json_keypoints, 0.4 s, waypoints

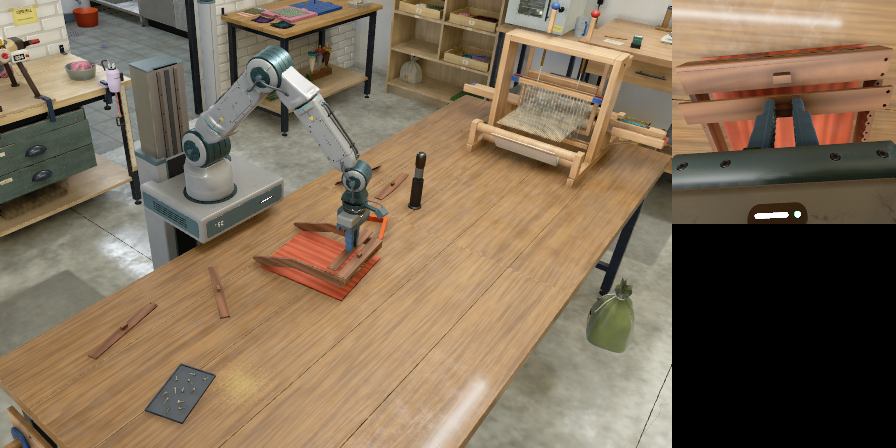R 540 105 867, -1 0 -100, 16 -99 0, 17. Base. Camera 1355 -1029 1863, -51 66 -55, 77 63 4
{"arm": {"points": [540.5, 105.3, 987.0, 536.8, 123.0, 866.9, 542.6, 86.8, 867.0]}, "base": [0.0, 0.0, 0.000]}

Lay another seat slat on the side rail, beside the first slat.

{"arm": {"points": [540.3, 104.9, 980.9, 538.0, 114.5, 860.9, 541.2, 94.7, 861.0]}}
